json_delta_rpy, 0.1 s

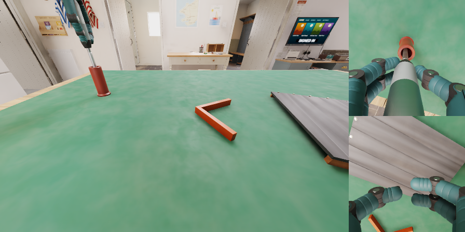R 403 -405 162, 0 0 -100, -99 -11 0, 10, tips 0 -14 130, 12 13 131, -12 13 131. L 621 272 186, 0 0 -100, -94 -34 0, 19, tips 0 18 145, 12 -18 146, -12 -19 146. Base. Camera 186 -1 177, 84 -1 -54, -1 -100 0

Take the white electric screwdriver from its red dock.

{"left": {"position": {"x": -0.3, "y": -2.2, "z": 19.5}, "grip": 0.04}}
